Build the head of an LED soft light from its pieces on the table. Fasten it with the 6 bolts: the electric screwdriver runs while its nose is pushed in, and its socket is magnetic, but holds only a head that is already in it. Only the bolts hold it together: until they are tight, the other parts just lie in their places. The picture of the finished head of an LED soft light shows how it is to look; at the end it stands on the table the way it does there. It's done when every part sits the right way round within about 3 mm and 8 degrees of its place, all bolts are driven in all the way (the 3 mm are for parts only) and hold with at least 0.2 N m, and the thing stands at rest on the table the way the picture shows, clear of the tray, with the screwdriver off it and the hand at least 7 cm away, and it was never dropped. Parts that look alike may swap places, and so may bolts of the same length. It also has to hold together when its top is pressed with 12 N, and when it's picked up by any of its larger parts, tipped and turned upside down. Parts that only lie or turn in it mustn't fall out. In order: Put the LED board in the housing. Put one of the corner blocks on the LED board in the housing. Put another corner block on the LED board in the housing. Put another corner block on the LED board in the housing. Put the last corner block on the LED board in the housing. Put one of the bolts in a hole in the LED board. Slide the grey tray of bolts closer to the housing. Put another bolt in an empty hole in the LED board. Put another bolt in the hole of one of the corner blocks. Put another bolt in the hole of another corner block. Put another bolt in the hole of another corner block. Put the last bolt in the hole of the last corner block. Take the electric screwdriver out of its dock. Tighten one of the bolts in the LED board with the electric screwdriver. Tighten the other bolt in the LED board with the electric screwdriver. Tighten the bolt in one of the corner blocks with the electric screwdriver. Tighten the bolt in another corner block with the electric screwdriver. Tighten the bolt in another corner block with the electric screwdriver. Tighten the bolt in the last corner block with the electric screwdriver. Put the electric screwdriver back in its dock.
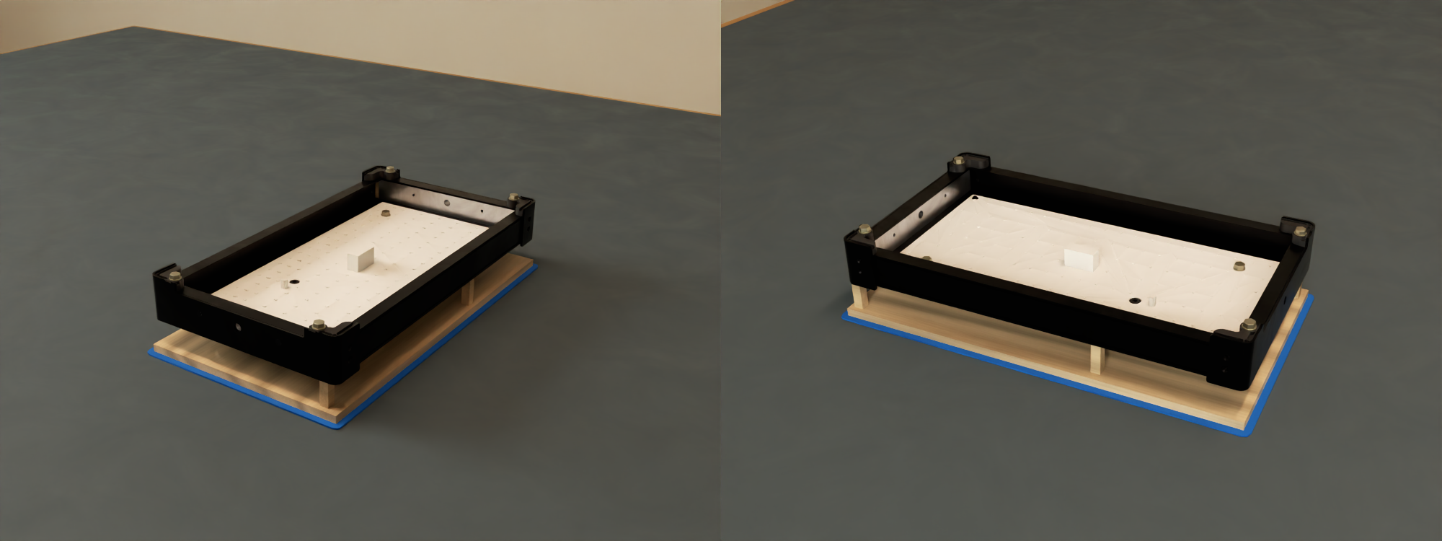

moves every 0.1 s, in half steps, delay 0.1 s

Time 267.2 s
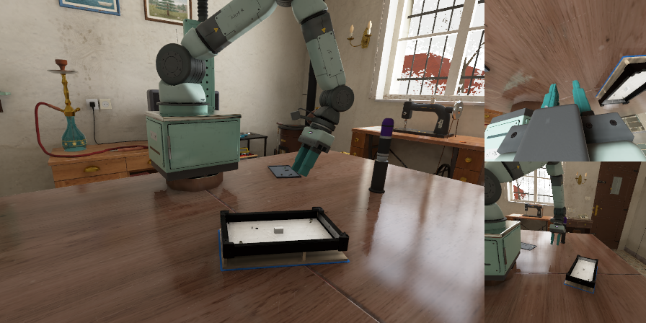C515 R544554429456589486528499404030e531431437

R513510607489490533500
R513512605489490533500
R511516603489492533500
R511518603487490532500
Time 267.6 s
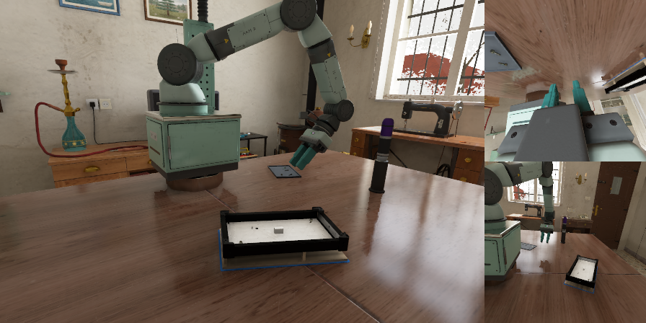C515 R547556451438574476536499407030e540444454

R510522596487490532500
R509528590487490532500
R505532574488492527500
R503532547494496515500
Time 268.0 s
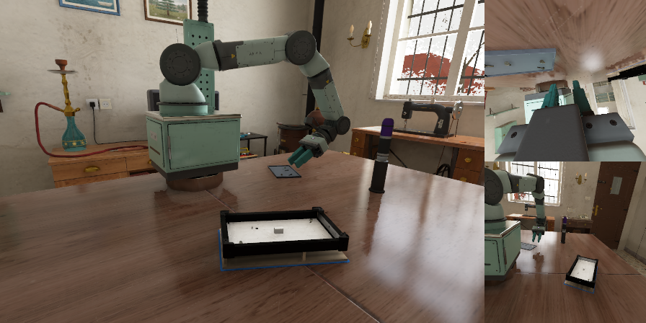C515 R549561472424555464542500409030e545466471

R503528521497500506500
R501522508500500502500
R500514500
hold
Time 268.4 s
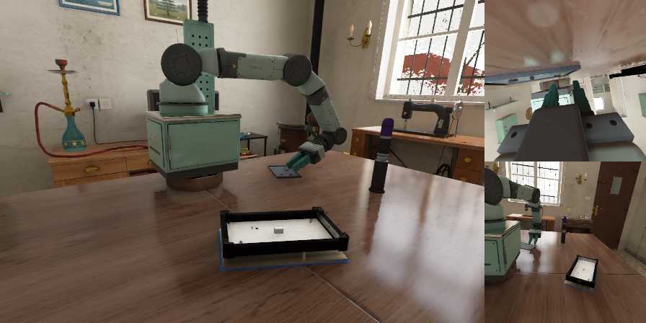C515 R549566479421548461544499410030e545479477

hold
hold
hold
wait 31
R500502500500498500482
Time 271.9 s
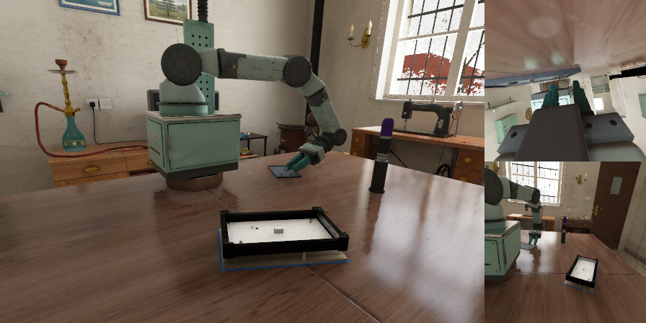C515 R549567479421548461544500410030e545479477

R500506500500494498500
R500510500501492496500
R500510500501492496500
R498508500
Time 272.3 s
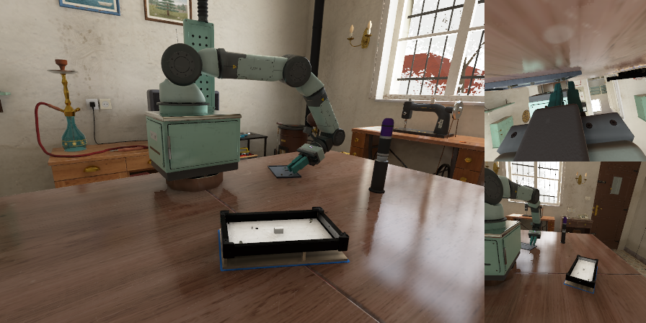C515 R549568479424550458548499412012e545479478

R498506500
R500508500
hold
R500506500
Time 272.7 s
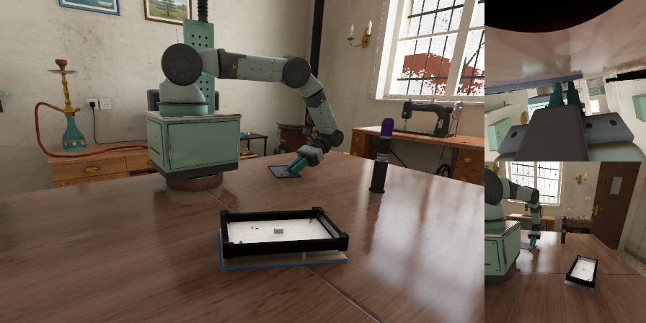C515 R549570479425550457549499413012e544480479

R500504500
R500504500
hold
R500502500
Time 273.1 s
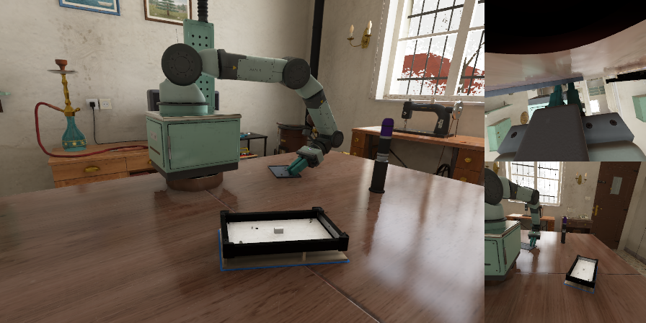C515 R549571479425550457549499413012e544481479

R500504500
R500500500
hold
hold
hold
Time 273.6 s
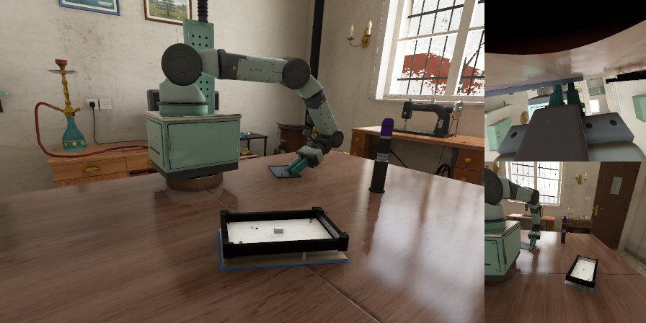C515 R549571479425550457549499413012e544481479

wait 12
R500500500500500500496
hold
hold
hold
R500500500500500500497
hold
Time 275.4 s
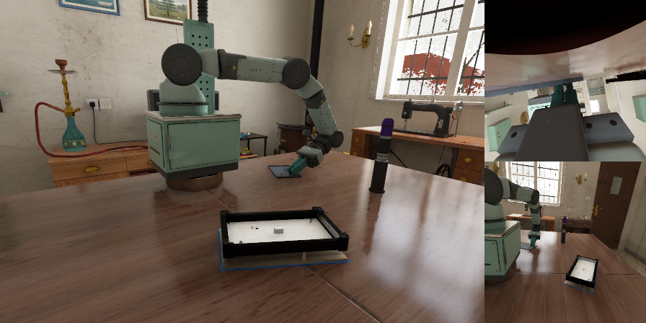C515 R549571479425550457549499413007e544481479

hold
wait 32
R500496500
R500488500
R501478494500502498500
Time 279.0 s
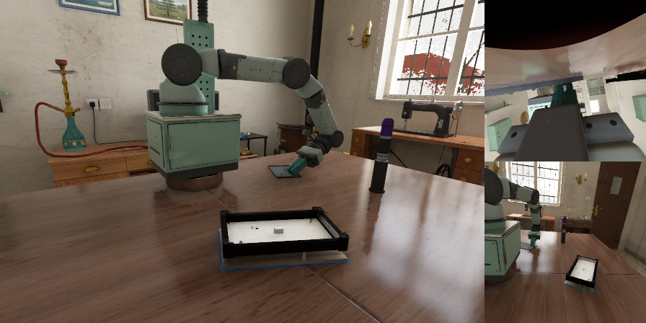C515 R549570479425550457549499413006e544481479

R501464480503506496500
R500454462505514491500
R499450441509528479500
R499454425510538471500
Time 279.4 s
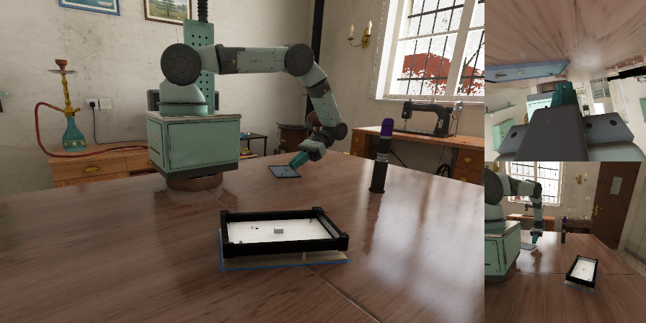C515 R549562473425555464542499409006e545471474

R498462415511540467500
R499470409507542467500
R500474405505542468500
R500480407503538468500
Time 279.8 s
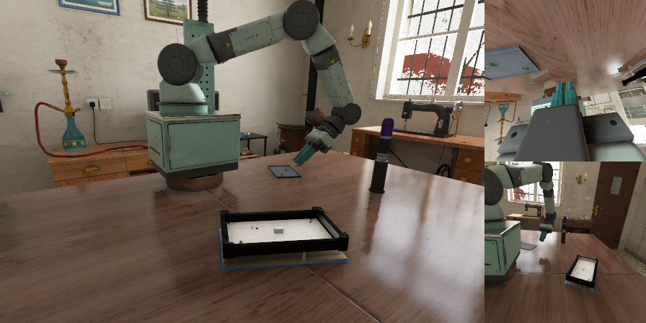C515 R549555455433574490513499401006e542448453

R500482403501538468500
R500484401499538467500
R501486397496538469500
R501490399494538469500
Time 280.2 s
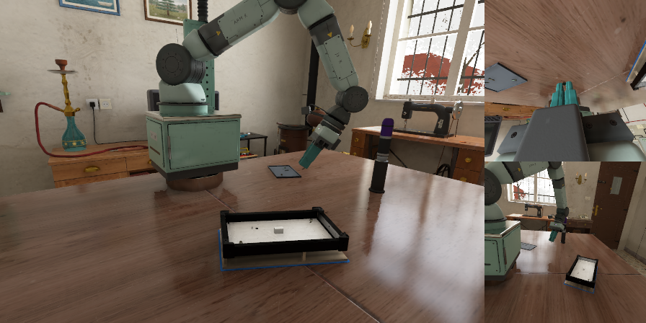C515 R549551434452588507485499401006e532434435

R499492395491540468500
R499494395488540470500
R499494395486540472500
R499496395484540471500
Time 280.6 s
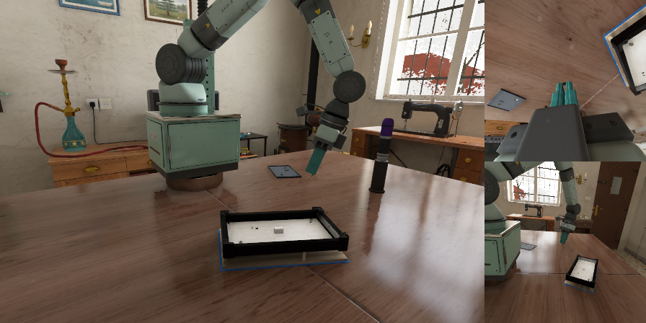C515 R549550412475596511457500410006e522426423

R498500393482540471500
R498502391480540473500
R499504395477540474500
R502506393473544476500
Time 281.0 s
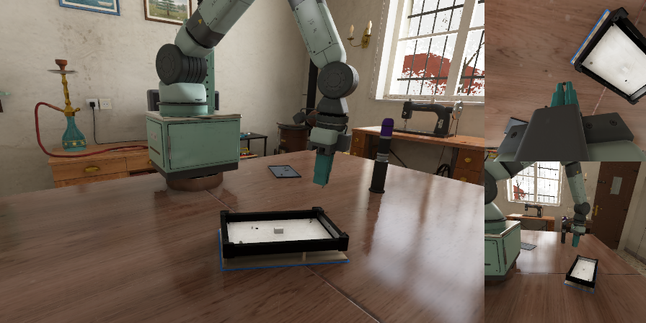C515 R549550390498600502433500426006e515423414

R501510397471544478500
R498514401469544479500
R500518405468542481500
R501520423474534486500
